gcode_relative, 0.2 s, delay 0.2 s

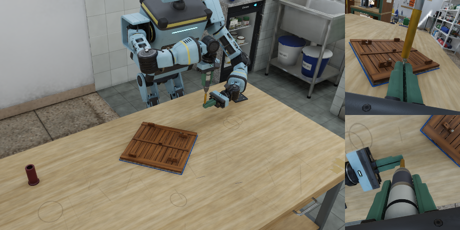R 450 -69 275, 0 0 -100, 2 -100 0, 31. L 449 -60 128, 5 -100 -6, -100 -5 0, 2. Base. Camera 1628 -1096 1143, -67 47 -57, 56 83 3

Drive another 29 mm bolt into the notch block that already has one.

T1 G91 G1 X-1.0 Y0.4 Z-1.1 A0.0 B0.0 C0.0 S1.4
T2 G91 G1 X0.0 Y0.0 Z0.0 A0.0 B0.0 C0.0 S0.0
